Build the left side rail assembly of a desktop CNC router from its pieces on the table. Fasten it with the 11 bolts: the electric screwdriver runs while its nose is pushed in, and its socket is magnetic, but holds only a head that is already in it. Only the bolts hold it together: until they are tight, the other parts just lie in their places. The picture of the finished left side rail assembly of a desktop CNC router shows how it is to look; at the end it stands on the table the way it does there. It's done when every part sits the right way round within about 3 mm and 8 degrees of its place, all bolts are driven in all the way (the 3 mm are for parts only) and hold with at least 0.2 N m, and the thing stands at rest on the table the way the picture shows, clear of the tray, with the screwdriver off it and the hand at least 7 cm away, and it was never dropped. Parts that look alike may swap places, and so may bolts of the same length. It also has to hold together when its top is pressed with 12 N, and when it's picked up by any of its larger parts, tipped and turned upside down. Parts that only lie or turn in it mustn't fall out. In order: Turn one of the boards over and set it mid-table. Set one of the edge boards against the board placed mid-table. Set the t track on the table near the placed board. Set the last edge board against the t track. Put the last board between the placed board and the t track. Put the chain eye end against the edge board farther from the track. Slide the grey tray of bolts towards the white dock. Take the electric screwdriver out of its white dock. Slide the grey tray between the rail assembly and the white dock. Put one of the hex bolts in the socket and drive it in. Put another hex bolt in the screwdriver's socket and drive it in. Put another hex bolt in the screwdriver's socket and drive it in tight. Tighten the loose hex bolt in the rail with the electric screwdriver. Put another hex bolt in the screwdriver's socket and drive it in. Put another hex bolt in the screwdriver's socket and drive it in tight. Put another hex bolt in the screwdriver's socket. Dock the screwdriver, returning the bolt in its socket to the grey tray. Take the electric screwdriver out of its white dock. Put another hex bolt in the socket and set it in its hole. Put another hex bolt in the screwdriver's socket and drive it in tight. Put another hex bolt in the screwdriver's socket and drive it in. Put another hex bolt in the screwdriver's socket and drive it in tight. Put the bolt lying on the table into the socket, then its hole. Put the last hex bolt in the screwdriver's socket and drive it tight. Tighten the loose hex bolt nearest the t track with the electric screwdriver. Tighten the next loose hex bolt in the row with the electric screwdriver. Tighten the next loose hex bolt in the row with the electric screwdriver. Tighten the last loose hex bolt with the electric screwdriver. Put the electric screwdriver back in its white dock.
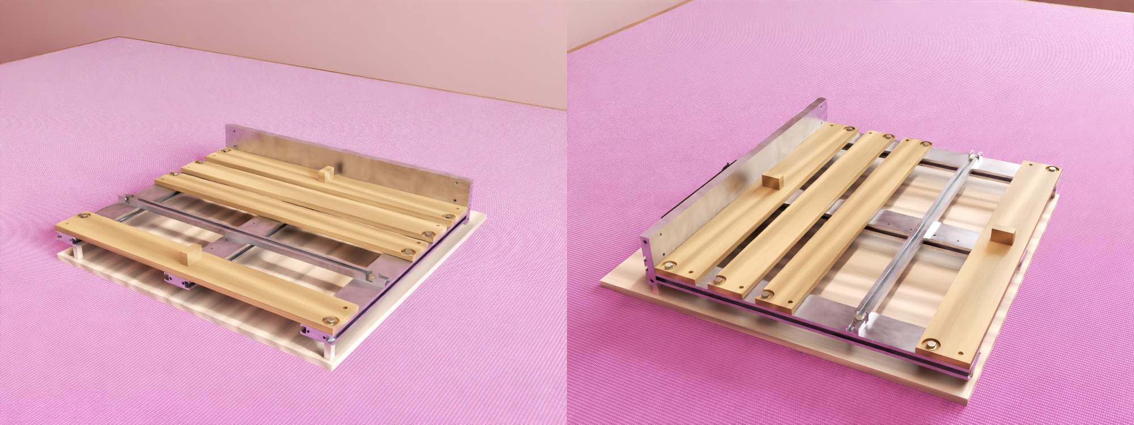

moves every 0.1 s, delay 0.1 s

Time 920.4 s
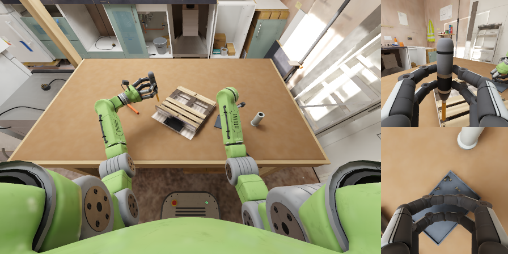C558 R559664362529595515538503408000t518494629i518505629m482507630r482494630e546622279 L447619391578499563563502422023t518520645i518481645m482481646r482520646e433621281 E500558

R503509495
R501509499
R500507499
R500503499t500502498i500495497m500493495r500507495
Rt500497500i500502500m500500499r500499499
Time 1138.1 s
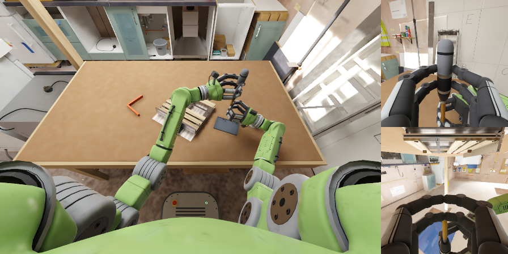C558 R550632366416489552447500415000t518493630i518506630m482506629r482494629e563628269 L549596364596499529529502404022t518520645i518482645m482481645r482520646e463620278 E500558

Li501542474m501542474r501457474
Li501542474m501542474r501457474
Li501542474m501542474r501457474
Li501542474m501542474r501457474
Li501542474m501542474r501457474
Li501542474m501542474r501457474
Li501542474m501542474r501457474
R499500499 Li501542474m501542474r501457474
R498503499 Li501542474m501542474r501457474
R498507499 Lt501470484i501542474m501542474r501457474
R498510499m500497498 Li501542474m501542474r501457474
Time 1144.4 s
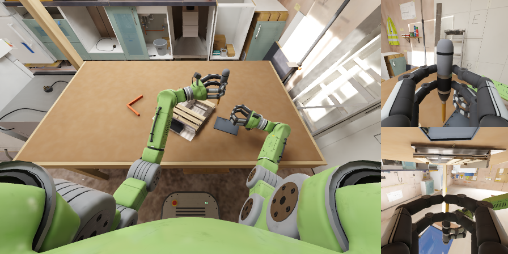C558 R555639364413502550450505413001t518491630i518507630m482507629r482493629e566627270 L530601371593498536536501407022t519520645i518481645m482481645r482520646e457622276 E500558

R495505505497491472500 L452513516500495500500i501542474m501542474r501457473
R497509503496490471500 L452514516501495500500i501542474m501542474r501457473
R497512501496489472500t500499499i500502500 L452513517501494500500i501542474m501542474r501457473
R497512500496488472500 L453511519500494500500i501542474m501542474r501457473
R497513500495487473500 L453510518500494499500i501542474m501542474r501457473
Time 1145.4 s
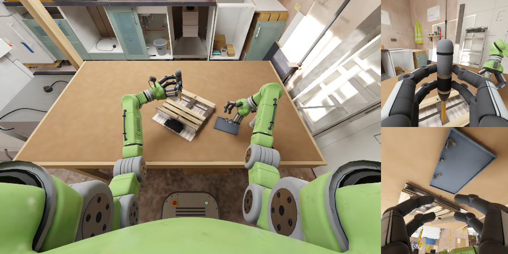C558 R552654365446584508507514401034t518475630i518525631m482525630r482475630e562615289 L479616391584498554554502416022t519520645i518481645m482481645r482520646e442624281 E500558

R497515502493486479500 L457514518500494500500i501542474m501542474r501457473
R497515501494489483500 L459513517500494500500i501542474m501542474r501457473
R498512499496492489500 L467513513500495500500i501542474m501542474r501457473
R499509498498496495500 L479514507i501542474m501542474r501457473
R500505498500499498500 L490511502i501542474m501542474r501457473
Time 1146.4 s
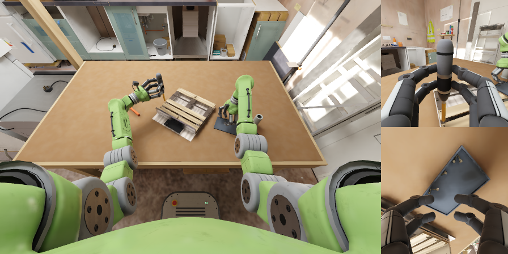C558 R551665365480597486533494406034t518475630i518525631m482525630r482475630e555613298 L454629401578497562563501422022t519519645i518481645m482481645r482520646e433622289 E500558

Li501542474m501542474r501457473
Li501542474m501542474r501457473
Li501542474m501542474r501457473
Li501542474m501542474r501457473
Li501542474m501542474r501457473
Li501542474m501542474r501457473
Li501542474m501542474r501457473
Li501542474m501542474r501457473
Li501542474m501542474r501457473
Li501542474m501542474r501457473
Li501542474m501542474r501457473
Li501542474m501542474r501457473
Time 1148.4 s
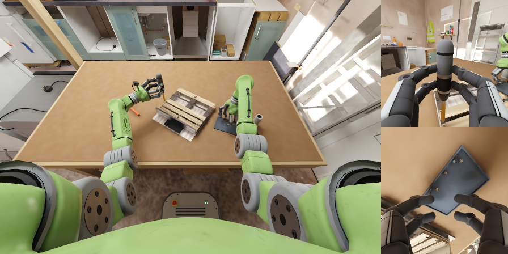C558 R551665365480597486532494406034t518475630i518525631m482525630r482475630e555613298 L454629401578497563563501422022t518520645i518481645m482481645r482519646e433622289 E500558

Li501542474m501542474r501457473
Li501542474m501542474r501457473
Li501542474m501542474r501457473
Lt501470484i501542474m501542474r501457473
Li501542474m501542474r501457473
Li501542474m501542474r501457473
Lt500470484i501542474r501457473
Li501542474r501457473
Li501542474r501457473
Li501542474r501457473
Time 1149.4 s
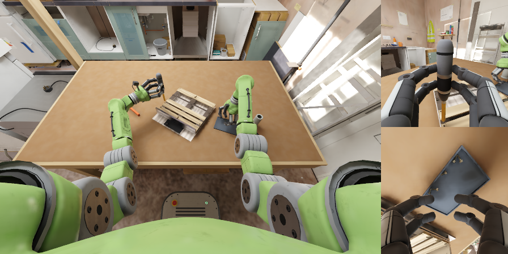C558 R551665365480597486532494406034t518475630i518525631m482525630r482475630e555613298 L454629401578497563563501422022t518519645i518481645m482481645r482520646e433622289 E500558

Li501542474r501457473
Li501542474r501457473
Li501542474r501457473
Li501542474r501457473
Li501542474r501457473
Li501542474r501457473
Li501542474r501457473
Li501542474r501457473
Li501542474r501457473
Li501542474r501457473
Li501542474m501542475r501457473
Li501542474m501542475r501457473
Li501542474r501457473
Li501542474m501542474r501457473
Li501542474m501542474r501457473
Li501542474r501457473
Li501542474r501457473
Li501542474r501457473
Li501542474r501457473
Li501542474r501457473
Li501542474r501457473
Li501542474r501457473
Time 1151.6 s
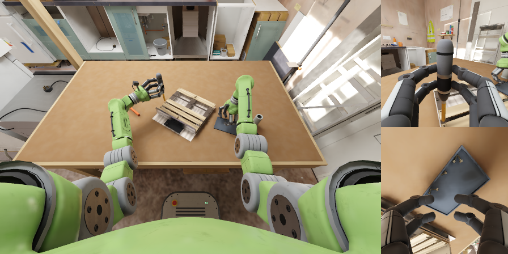C558 R551665365480597486532494406034t518475630i518525631m482525630r482475630e555613298 L454629401578497563563501422022t518519645i518481645m482481645r482520646e433622289 E500558

Li501542474r501457473
Li501542474r501457473
Li501542474r501457473
Li501542474r501457473
Li501542474r501457473
Li501542474m501542475r501457473
Li501542474m501542475r501457473
Li501542474r501457473
Li501542474r501457473
Li501542474r501457473
Li501542474r501457473
Li501542474r501457473
Li501542474r501457473
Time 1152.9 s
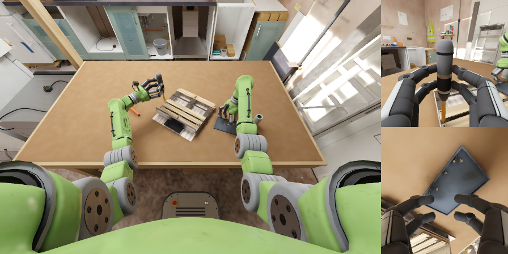C558 R551665365480597486532494406034t518475630i518525631m482525630r482475630e555613298 L454629401578497563563501422022t518519645i518481645m482481645r482520646e433622289 E500558

Li501542474r501457473
Li501542474r501457473
Li501542474r501457473
R500502498 L500499498i501542474r501457473
R501506498 L500501498i501542474r501457473
R501510498500499500500 L500503498i501542474r501457473
R500512498 L500504498i501542474r501457473
R499510498 L500503498i501542474r501457473
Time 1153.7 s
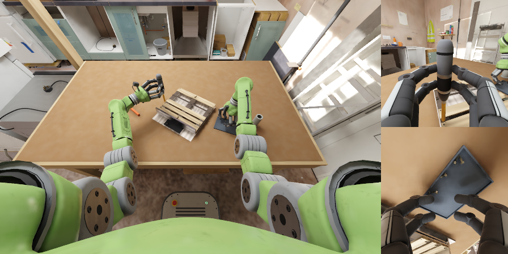C558 R552669365480597486533493406034t518475630i518525631m482525630r482475630e555614298 L454630401578497563563501422022t518519645i518481645m482481645r482520646e433622289 E500558

R500506499 L500502498i501542474r501457473
R501502499 L501501498i501542474r501457473
L501501498i501542474r501457473
L501501498i501542474r501457473
L500501498i501542474r501457473
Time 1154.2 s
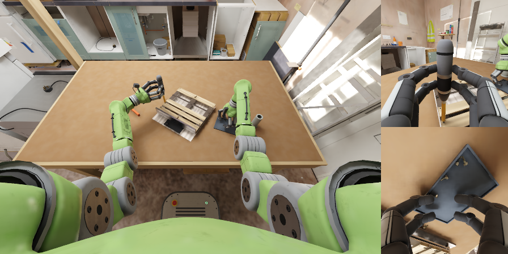C558 R552671365480597486533494406034t518475630i518525631m482525630r482475630e555616298 L454632401578497563563501422022t518519645i518481645m482481645r482520646e433622289 E500558

Li501542474r501457473
Li501542474m501542474r501457473
Li501542474m501542474r501457473
Li501542474m501542474r501457473
Li501542474m501542474r501457473
Li501542474m501542474r501457473
Li501542474m501542474r501457473
Li501542474m501542474r501457473
Li501542474m501542474r501457473
Li501542474m501542474r501457473
Li501542474m501542474r501457473
Li501542474m501542474r501457473
Li501542474m501542474r501457473
Li501542474m501542474r501457473
Li501542474m501542474r501457473
Li501542474m501542474r501457473
Li501542474m501542474r501457473
Li501542474m501542474r501457473
Li501542474m501542474r501457473
Li501542474m501542474r501457473
Li501542474m501542474r501457473
Li501542474m501542474r501457473
Li501542474m501542474r501457473
Li501542474m501542474r501457473
Li501542474m501542474r501457473
Li501542474m501542474r501457473
Li501542474m501542474r501457473
Li501542474m501542474r501457473
Li501542474m501542474r501457473
Li501542474m501542474r501457473
Li501542474m501542474r501457473
Li501542474m501542474r501457473
Li501542474m501542474r501457473
Li501542474m501542474r501457473
Li501542474m501542474r501457473
Li501542474m501542474r501457473
Li501542474m501542474r501457473
Li501542474m501542474r501457473
Li501542474m501542474r501457473
L501500499i501542474m501542474r501457473
L501497499i501542474m501542474r501457473
L501495499i501542474m501542474r501457473
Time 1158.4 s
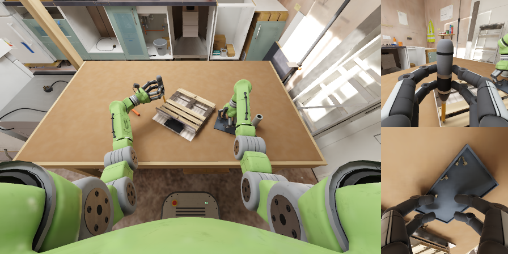C558 R552671365480597486533494406034t518475630i518525631m482525630r482475630e555616298 L454632401578497563563501422022t518520645i518481645m482481645r482520646e433622289 E500558

L500495498i501542474m501542474r501457473
Li501542474m501542474r501457473
L501498498i501542474m501542474r501457473
L501499499i501542474m501542474r501457473
L501501499i501542474m501542474r501457473
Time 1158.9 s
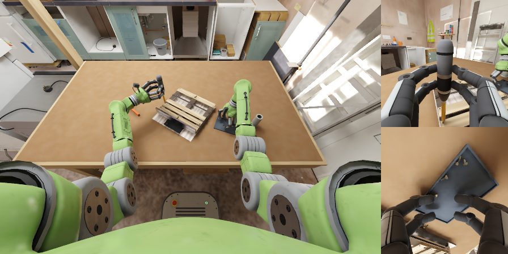C558 R552671365480597486533494406034t518475630i518525631m482525630r482475630e555616298 L454631400578497563563501422022t518519645i518481645m482481645r482520646e434622288 E500558

L501501499i501542474m501542474r501457473
L501502499i501542474m501542474r501457473
Li501542474m501542474r501457473
Li501542474m501542474r501457473
Li501542474m501542474r501457473
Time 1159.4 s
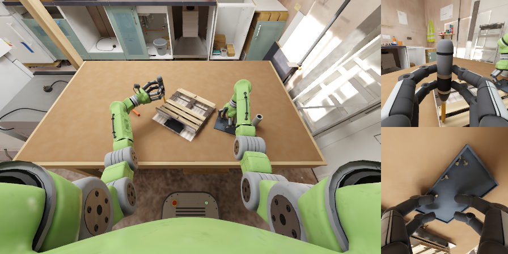C558 R552671365480597486533494406034t518475630i518525631m482525630r482475630e555616298 L454632400578497563563501422022t518519645i518481645m482481645r482520646e434623288 E500558

L500499499i501542474m501542474r501457473
Li501542474m501542474r501457473
Li501542474m501542474r501457473
Li501542474m501542474r501457473
Li501542474m501542474r501457473
Li501542474m501542474r501457473
Li501542474m501542474r501457473
Li501542474m501542474r501457473
Li501542474m501542474r501457473
Li501542474m501542474r501457473
Li501542474m501542474r501457473
Li501542474m501542474r501457473
Li501542474m501542474r501457473
Li501542474m501542474r501457473
Li501542474m501542474r501457473
Li501542474m501542474r501457473
Li501542474m501542474r501457473
Li501542474m501542474r501457473
Li501542474r501457473
Li501542474r501457473
Li501542474r501457473
Li501542474r501457473
Li501542474r501457473
Li501542474r501457473
Li501542474r501457473
Li501542474r501457473
Li501542474r501457473
Li501542474r501457473
Li501542474r501457473
Li501542474r501457473
Li501542474r501457473
Li501542474r501457473
Li501542474r501457473
Li501542474r501457473
Li501542474r501457473
Li501542474r501457473
Li501542474r501457473
L500501498i501542474r501457473
L499503498i501542474r501457473
L499504499i501542474r501457473
L500506499i501542474r501457473
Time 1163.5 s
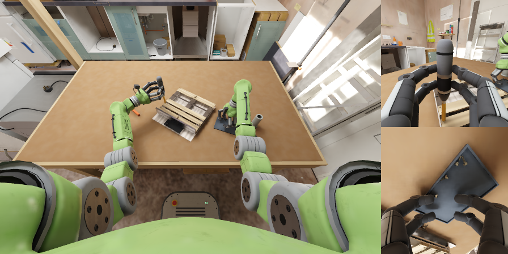C558 R552671365480597486533494406034t518475630i518525631m482525630r482475630e555616298 L454633401578497563563501422022t518519645i518481645m482481645r482520646e433623289 E500558

Li501542474m501542475r501457473
Li501542474m501542475r501457473
Li501542474r501457473
L500503498i501542474r501457473
Li501542474m501542475r501457473
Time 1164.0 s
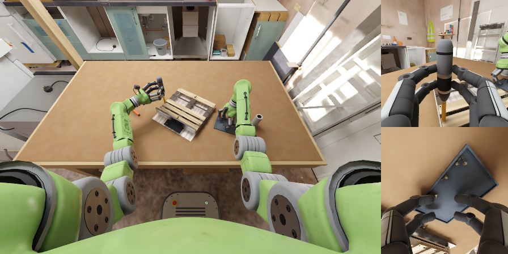C558 R552671365480597486533494406034t518475630i518525631m482525630r482475630e555616298 L454634401578497563563501422022t519519645i518481645m482481645r482520646e433623289 E500558

Li501542474m501542474r501457473
Li501542474m501542474r501457473
L501504499i501542474m501542474r501457473
Li501542474r501457473
Li501542474m501542475r501457473
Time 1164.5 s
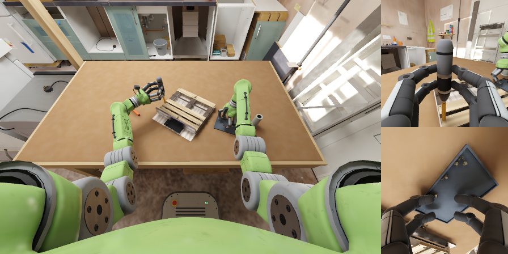C558 R552671365480597486533494406034t518475630i518525631m482525630r482475630e555616298 L453634401578497563563501422022t519519645i518481645m482481645r482520646e433623289 E500558

R501500498 L501504498i501542474m501542475r501457473
R501500496 L501505498i501542474m501542475r501457473
R502499495 Li501542474m501542474r501457473
R502499494 L500504499i501542474m501542474r501457473
R502499494 Li501542474m501542474r501457473
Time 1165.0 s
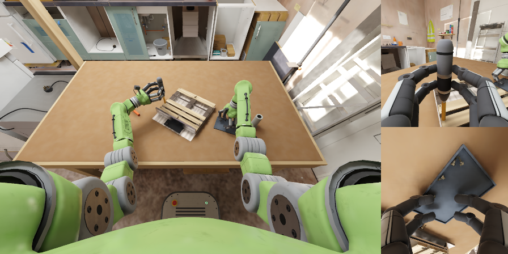C558 R552671364480597486533494406034t518475630i518525631m482525630r482475630e555616297 L454634401578497563563502422022t519519645i518481645m482481645r482520646e433623289 E500558

R502497496 Li501542474m501542475r501457473
R501492498 L501505499i501542474m501542475r501457473
R500487500 Li501542474m501542475r501457473
R499485501 Li501542474m501542475r501457473
R498486502 Li501542474m501542475r501457473
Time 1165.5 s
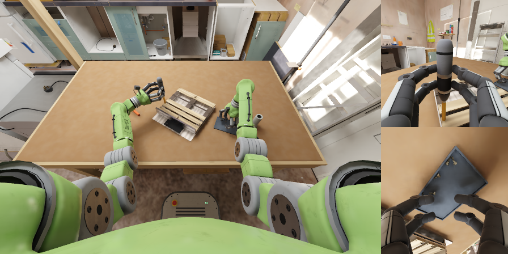C558 R553667363480597487533494406034t518475630i518525631m482525630r482475630e555615296 L453634401578497563563501422022t519519645i518481645m482481645r482520646e433623290 E500558

R499492501 L500505498i501542474m501542475r501457473
Li501542474m501542475r501457473
Li501542474m501542475r501457473
Li501542474m501542475r501457473
L501505499i501542474m501542475r501457473
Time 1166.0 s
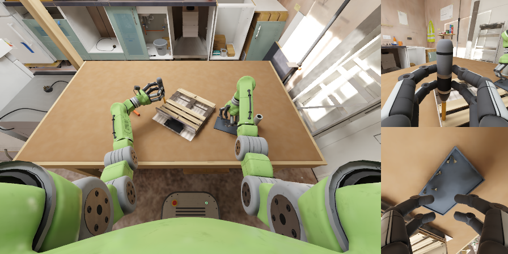C558 R552665363480597486533494406034t518475630i518525631m482525630r482475630e555613297 L453635401578497563563501422022t519519645i518481645m482481645r482520646e433623290 E500558

Li501542474m501542475r501457473
Li501542474m501542475r501457473
Li501542474m501542475r501457473
Li501542474m501542475r501457473
Li501542474m501542475r501457473
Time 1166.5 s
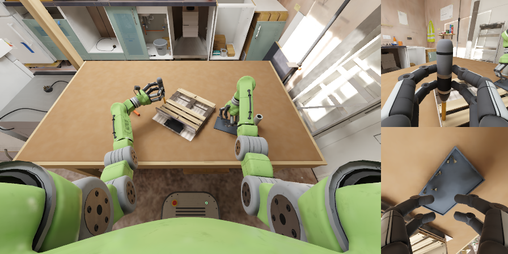C558 R552665363480597486533494406034t518475630i518525631m482525630r482475630e555613297 L453635401578497563563501422022t519519645i518481645m482481645r482520646e433623290 E500558

L501505498i501542474m501542475r501457473
Li501542474m501542475r501457473
Li501542474m501542475r501457473
Li501542474m501542475r501456473
L501505498i501539478m501539478r501454470
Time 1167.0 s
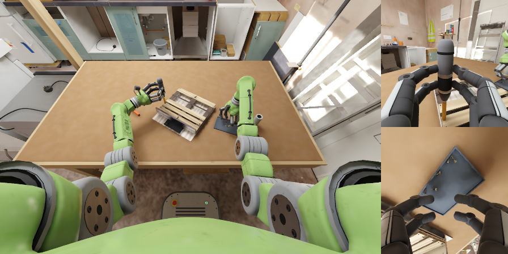C558 R552665363480597486533494406034t518475630i518525631m482525630r482475630e555613297 L453635401577497563563502423022t519521646i518484643m482483644r482522647e433623289 E500558

Lt500467482i501537480m501537480r501453469
Li501539477m501539478r501454469
Lt499470484i501541476m501541477r501455471
Li501542474m501542475r501456472
Li501542474m501542475r501456472
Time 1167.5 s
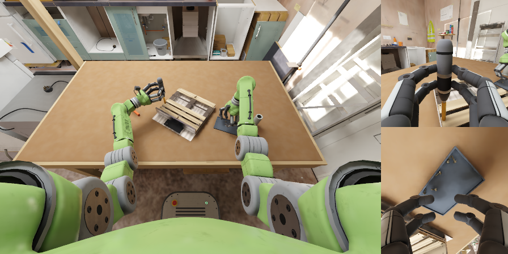C558 R552665363480597486533494406034t518475630i518525631m482525630r482475630e555613297 L454635401578496563563502422022t518519645i518481646m482481645r482520646e433623290 E500558

Li501542474m501542475r501456472
L500505499499500501500i501542474m501542475r501456472
Li501542474m501542475r501456472
Li501542474m501542475r501456471
L500505498t500471485i501542474m501542475r501456471
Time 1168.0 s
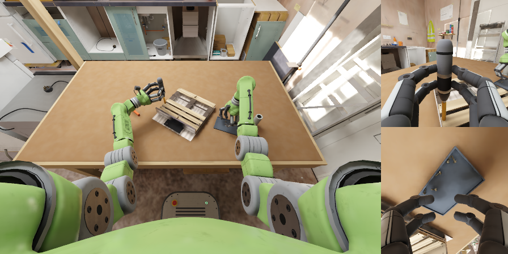C558 R552665363480597486533494406034t518475630i518525631m482525630r482475630e555613297 L453635401578497563563502422022t518519645i518481646m482481645r482520646e433623290 E500558

Li501542474m501542475r501456471
Li501542474m501542475r501456471
Li501542474m501542475r501456471
Li501542474m501542475r501456471
Li501542474m501542475r501456471
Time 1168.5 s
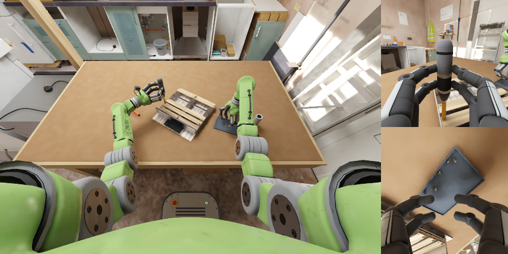C558 R552665363480597486533494406034t518475630i518525631m482525630r482475630e555613297 L453635401578497563563502422022t518519645i518481646m482481645r482520646e433623290 E500558

Li501542474m501542475r501456471
Li501542474m501542475r501456471
Li501542474m501542475r501456471
Li501542474m501542475r501456471
Li501542474m501542475r501456471
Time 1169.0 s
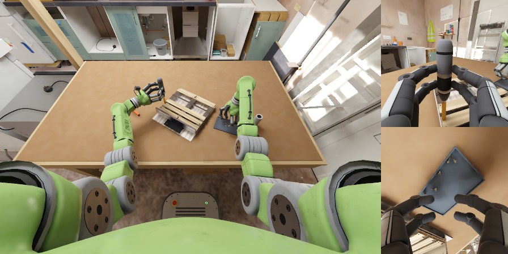C558 R552665363480597486533494406034t518475630i518525631m482525630r482475630e555613297 L453635401578497563563502422022t518519645i518481646m482481645r482520646e433623290 E500558

Li501542474m501542475r501456471
Li501542474m501542475r501456471
Li501542474m501542475r501456471
Li501542474m501542475r501456471
Li501542474m501542475r501456471
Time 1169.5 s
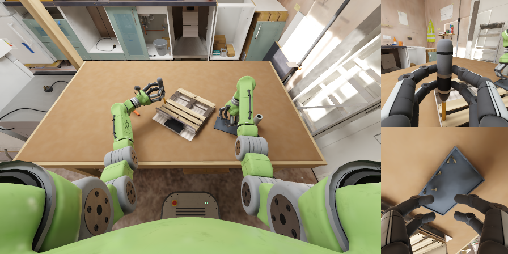C558 R552665363480597486533494406034t518475630i518525631m482525630r482475630e555613297 L453635401578497563563502422022t518519645i518481646m482481645r482520646e433623290 E500558

Li501542474m501542475r501456471
Li501542474m501542475r501456471
Li501542474m501542475r501456471
Li501542474m501542475r501456471
Li501542474m501542475r501456471
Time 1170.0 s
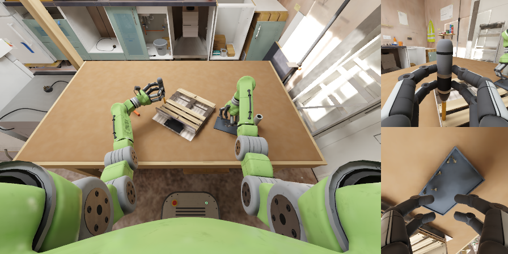C558 R552665363480597486533494406034t518475630i518525631m482525630r482475630e555613297 L453635401578497563563502422022t518519645i518481646m482481645r482520646e433623290 E500558

Li501542474m501542475r501456471
Li501542474m501542475r501456471
Li501542474m501542475r501456471
Li501542474m501542475r501456471
Li501542474m501542475
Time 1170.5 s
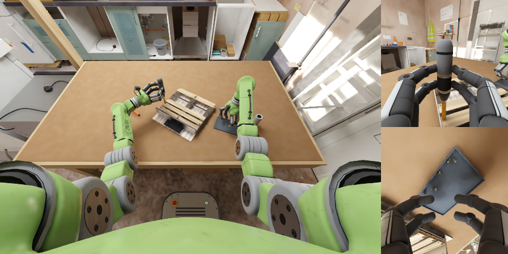C558 R552665363480597486533494406034t518475630i518525631m482525630r482475630e555613297 L453635401578497563563502422022t518519645i518481646m482481645r482520646e433623290 E500558

Li501542474m501542475
Li501542474m501542475
Li501542474m501542475r501456470
Li501542474m501542475r501456470
Li501542474m501542475r501456470
